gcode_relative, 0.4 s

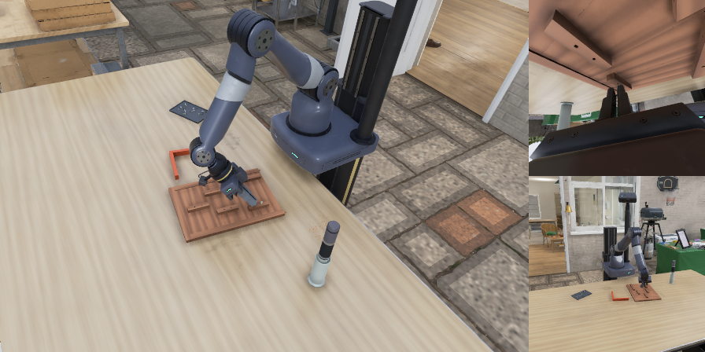R 391 167 804, -52 43 -74, -50 -85 -14, 6. Base. Camera 844 817 1641, -44 -59 -68, -84 54 8

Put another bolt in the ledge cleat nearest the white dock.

G91 G1 X0.0 Y-0.2 Z-4.6 A0.0 B0.0 C0.0 S0.0
